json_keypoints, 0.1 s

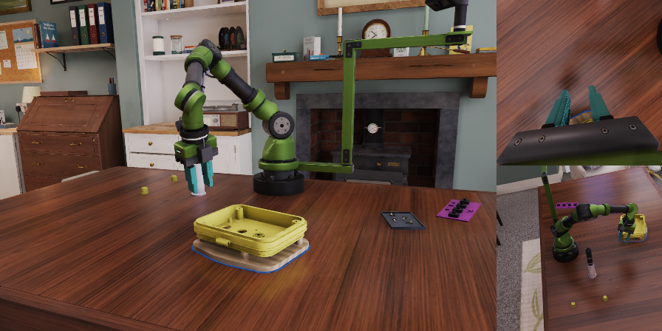R 363 -87 100, -26 -8 -96, -87 46 19, 36. Camera 1210 401 343, -90 -38 -20, -38 92 -2
{"arm": {"points": [394.1, -77.7, 216.1, 387.6, -99.5, 95.0, 339.2, -74.1, 105.9]}}

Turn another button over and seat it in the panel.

{"arm": {"points": [377.8, -111.2, 210.0, 361.5, -145.9, 93.0, 315.1, -117.2, 104.1]}}
